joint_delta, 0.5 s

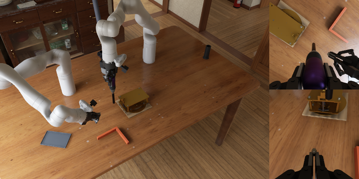R joints -56 70 -63 99 17 63 96, 423 -289 86, -27 69 -68, 96 27 -11, 3. L joints 59 46 15 39 -11 95 -86, 421 -175 298, 1 -1 -100, 59 -81 2, 34. Camera 1343 -610 1194, -61 39 -69, 53 85 0

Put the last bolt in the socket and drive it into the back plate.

R542654459466452487577498 L500500500498500502500466
